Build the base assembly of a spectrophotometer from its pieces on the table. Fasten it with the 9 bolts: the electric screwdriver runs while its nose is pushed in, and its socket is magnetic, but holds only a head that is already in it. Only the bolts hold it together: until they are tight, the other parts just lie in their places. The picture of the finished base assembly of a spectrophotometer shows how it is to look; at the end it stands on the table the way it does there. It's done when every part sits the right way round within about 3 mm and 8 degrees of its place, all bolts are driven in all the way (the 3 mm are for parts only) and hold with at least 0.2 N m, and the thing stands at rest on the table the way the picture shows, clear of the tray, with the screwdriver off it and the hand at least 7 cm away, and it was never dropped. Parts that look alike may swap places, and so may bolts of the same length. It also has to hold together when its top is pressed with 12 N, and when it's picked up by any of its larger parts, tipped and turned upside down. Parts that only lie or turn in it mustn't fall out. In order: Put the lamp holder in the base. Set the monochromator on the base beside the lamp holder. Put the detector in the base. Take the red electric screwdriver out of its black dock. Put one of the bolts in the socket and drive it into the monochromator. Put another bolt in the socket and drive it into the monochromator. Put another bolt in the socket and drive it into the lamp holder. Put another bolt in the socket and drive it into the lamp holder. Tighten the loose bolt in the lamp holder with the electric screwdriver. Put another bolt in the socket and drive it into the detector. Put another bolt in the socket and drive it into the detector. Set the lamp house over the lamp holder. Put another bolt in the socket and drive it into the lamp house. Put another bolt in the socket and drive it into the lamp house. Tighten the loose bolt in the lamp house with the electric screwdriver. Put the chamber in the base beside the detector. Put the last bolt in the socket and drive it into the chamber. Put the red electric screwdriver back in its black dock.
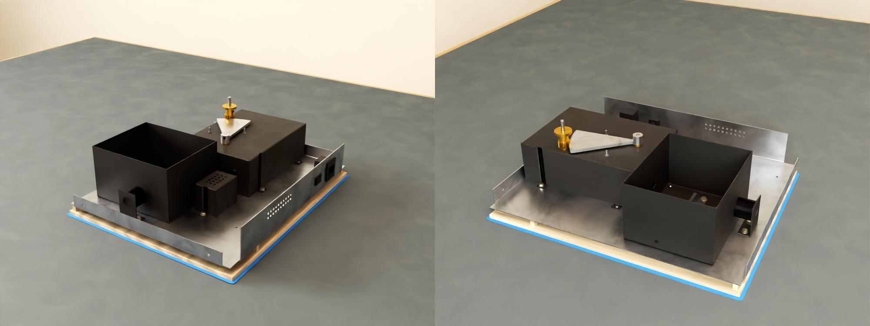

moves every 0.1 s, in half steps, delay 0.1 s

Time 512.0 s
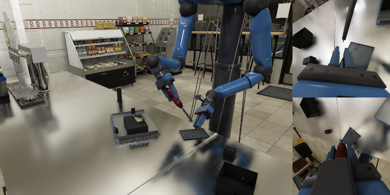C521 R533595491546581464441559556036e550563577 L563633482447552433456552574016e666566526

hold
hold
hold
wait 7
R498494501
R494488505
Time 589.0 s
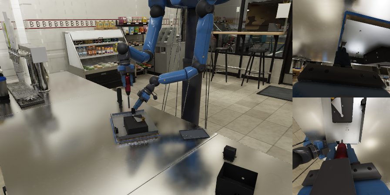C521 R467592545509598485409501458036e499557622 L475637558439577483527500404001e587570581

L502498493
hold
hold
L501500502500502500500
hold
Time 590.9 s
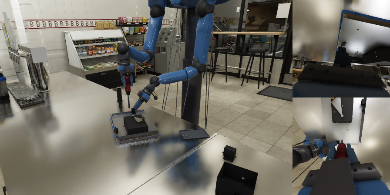C521 R467592545509598485409501458036e499557622 L475637557439577483526500404001e588570581

hold
hold
hold
hold
hold
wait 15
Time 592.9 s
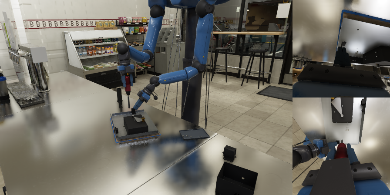C521 R467592545509598485409501458036e499557622 L475637557439577483526500404001e588570581

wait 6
L500500500
L500502497500498500500
L500504497
L500506500
L500506500
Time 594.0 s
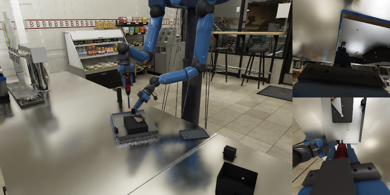C521 R467592545509598485409501458036e499557622 L475637557439577483527500404001e587570581

L500504500
L501504502
hold
hold
hold
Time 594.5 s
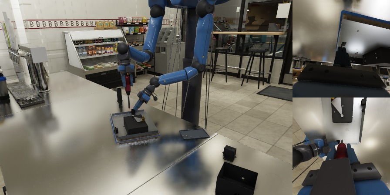C521 R467592545509598485409501458036e499557622 L475638557439577482527500404001e587570581

hold
hold
hold
hold
hold
hold
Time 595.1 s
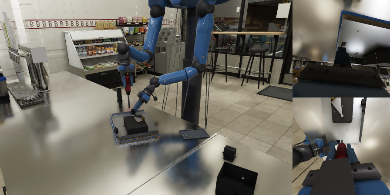C521 R467592545509598485409501458036e499557622 L475638557439577482527500404001e587570581

hold
hold
hold
hold
hold
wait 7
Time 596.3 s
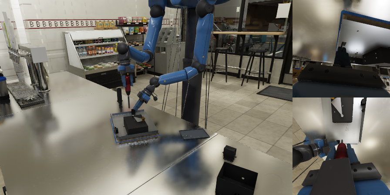C521 R467592545509598485409501458036e499557622 L475638557439577482527500404001e587570581

hold
hold
hold
hold
hold
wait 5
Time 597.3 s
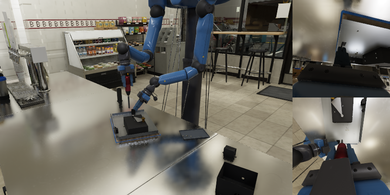C521 R467592545509598485409501458036e499557622 L475638557439577482527500404001e587570581

hold
hold
hold
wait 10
R505498504
R512500506
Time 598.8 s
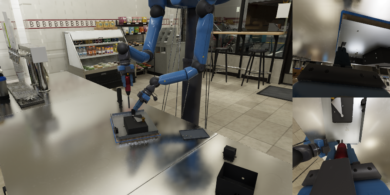C521 R468592545509598485409501458036e499557622 L475638557439577482527500404001e587570581

R517504510500500503500
R518508514
R518510514
R514512512
R507510510
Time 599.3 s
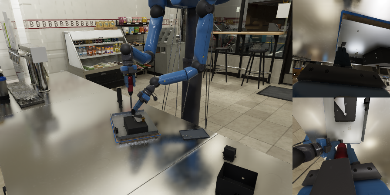C521 R472594548507598484409500458036e502559625 L475638557439577482527500404001e587570581

R502508506
hold
hold
hold
hold
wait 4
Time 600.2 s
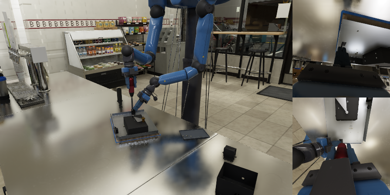C521 R473596549507598484409500458036e503560627 L475638557439577482527500404001e587570581

hold
hold
hold
hold
hold
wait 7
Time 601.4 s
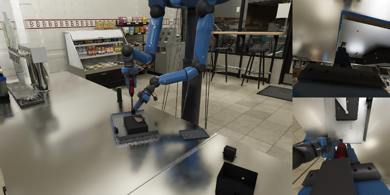C521 R473596549507598484409500458036e503560627 L475638557439577482527500404001e587570581

hold
hold
hold
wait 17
L503502500
hold
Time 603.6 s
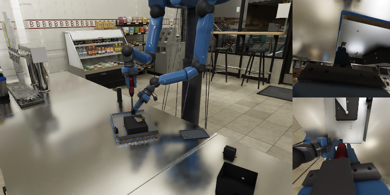C521 R473596549507598484409500458036e503560627 L475638557439577482527500404001e587570581

L504502502
hold
hold
hold
hold
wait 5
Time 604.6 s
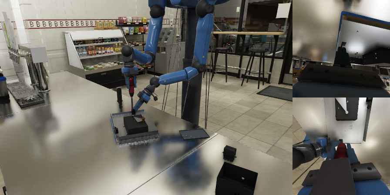C521 R473596549507598484409500458036e503560627 L475638557439577482527500404001e587570581

hold
hold
hold
hold
hold
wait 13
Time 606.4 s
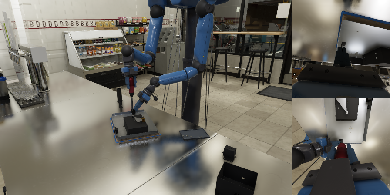C521 R473596549507598484409500458036e503560627 L475638557439577482527500404001e587570581

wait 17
L501500502
L501502502
hold
hold
hold
hold
hold
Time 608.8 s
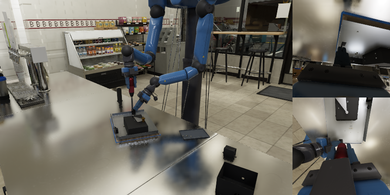C521 R473596549507598484409500458036e503560627 L476638557439577482527500404001e587570581

hold
hold
hold
hold
hold
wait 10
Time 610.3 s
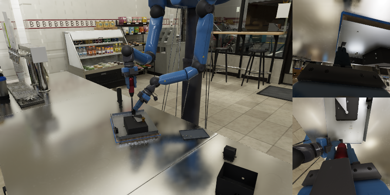C521 R473596549507598484409500458036e503560627 L476638557439577482527500404001e587570581

hold
hold
hold
hold
hold
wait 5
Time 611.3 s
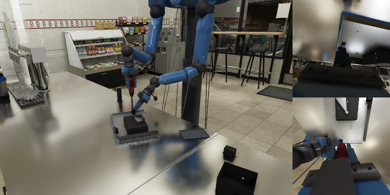C521 R473596549507598484409500458036e503560627 L476638557439577482527500404001e587570581

hold
hold
hold
hold
hold
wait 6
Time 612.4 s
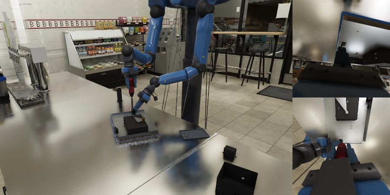C521 R473596549507598484409500458036e503560627 L476638557439577482527500404001e587570581

hold
R500500500
R500504503
R499510506
R499516508
R499518508499500498500
R499518506
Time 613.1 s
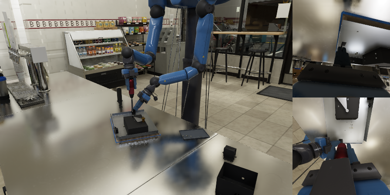C521 R472600550508598484409500458036e503561629 L476638557439577482527500404001e587570581

R501516504
R501510502
R500504500
hold
hold
